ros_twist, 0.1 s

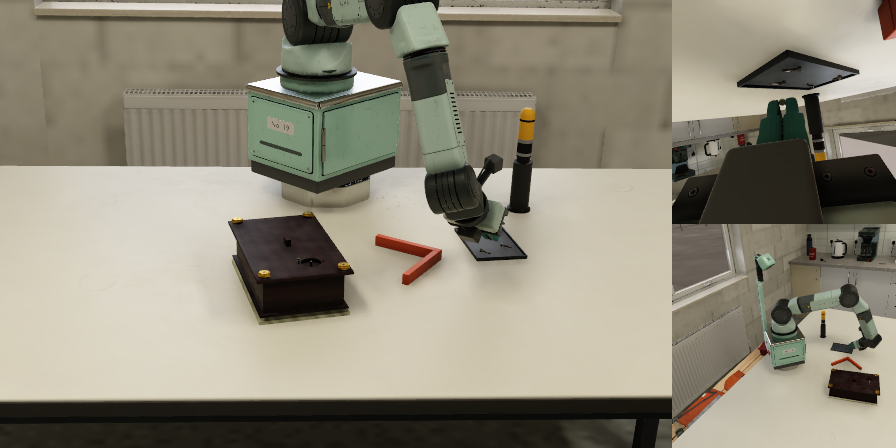R 449 -42 54, -14 79 -60, -98 -17 0, 6. Camera 1315 -1418 710, -62 69 -38, 74 68 2

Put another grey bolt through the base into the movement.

twist: {linear: {x: -0.038, y: -0.175, z: 0.040}, angular: {x: -0.64, y: -0.13, z: -0.09}}
gripper: {position: 0.000}
